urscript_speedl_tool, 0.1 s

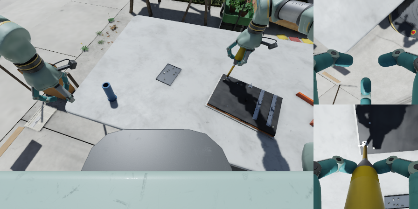R 393 461 531, 2 100 -2, -93 1 -38, 28, tips 0 -23 131, 19 10 132, -19 10 132. L -345 421 290, 0 100 0, 86 0 -50, 44, tips 0 30 133, 26 -15 133, -26 -15 133. Base. Head 0 59. Camera 1360, 0 86 52, 100 0 0

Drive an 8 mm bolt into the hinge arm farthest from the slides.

speedl(in_tool([-0.004, -0.011, 0.000, 0.00, 0.00, 0.00]), a=5) # right
rq_move(231) # right
set_thumb([0.000, 0.000, 0.000]) # right
set_index([-0.009, -0.010, -0.010]) # right
set_middle([0.000, 0.000, 0.000]) # right
speedl(in_tool([0.000, 0.000, 0.000, 0.00, 0.00, 0.00]), a=5) # left
rq_move(176) # left
set_thumb([0.000, 0.000, 0.000]) # left
set_index([0.000, 0.000, 0.000]) # left
set_middle([0.000, 0.000, 0.000]) # left
set_base([0.000, 0.000, 0.00])
set_head([0.00, 0.00])
